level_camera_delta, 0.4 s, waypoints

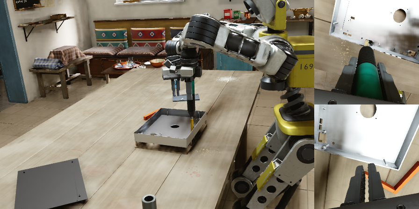R 49 496 1481, 0 100 0, -100 0 -10, 7. L 99 441 1283, 0 100 0, 30 0 96, 31. Base. Camera 647, -3 34 94, 100 7 0

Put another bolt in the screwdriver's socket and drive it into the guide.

R500500500500500500501 L500501501500500500469 B500500500
